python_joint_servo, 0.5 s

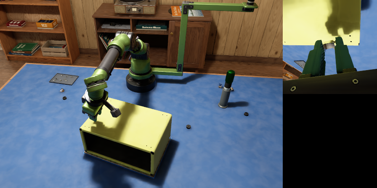R joints 5 51 -1 44 -62 131 51, 493 -104 197, -33 -23 -91, 92 -31 -26, 22. Camera 1140 166 814, -78 -11 -61, -13 99 -1
arm.servo_j([0.094, 0.882, -0.013, 0.763, -1.083, 2.283, 0.897])
arm.gripper.move(0.022)

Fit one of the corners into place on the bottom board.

arm.servo_j([0.386, 0.782, 0.158, 0.991, -0.686, 2.379, 0.641])
arm.gripper.move(0.019)
